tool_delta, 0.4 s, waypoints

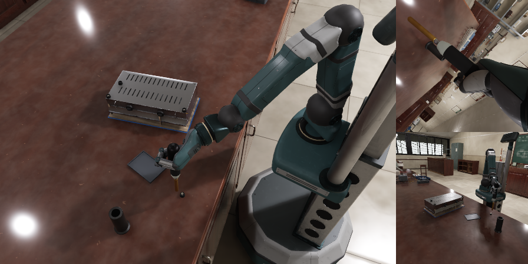R -132 719 507, -97 17 19, -17 15 -98, 0, tips 35 65 102, 20 36 72, 5 36 70. Base. Camera 944, -1 78 63, 100 1 0

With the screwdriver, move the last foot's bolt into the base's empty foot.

R524492494500501500500t498511492i501507479m500508479 B500500500
